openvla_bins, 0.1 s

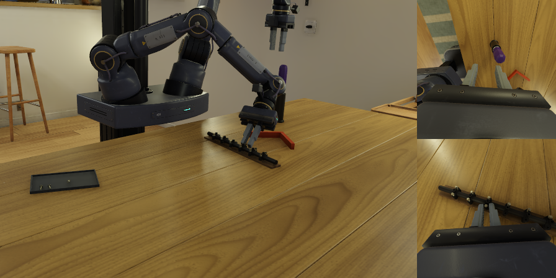R 118 10 1214, -41 80 -45, -87 -20 44, 11. L 261 -350 1532, -6 95 30, 58 28 -76, 38. Base. Camera 397, 5 -95 -30

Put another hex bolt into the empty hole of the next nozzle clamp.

128 126 128 128 128 128 49 128 128 128 128 128 128 89 128 128 128
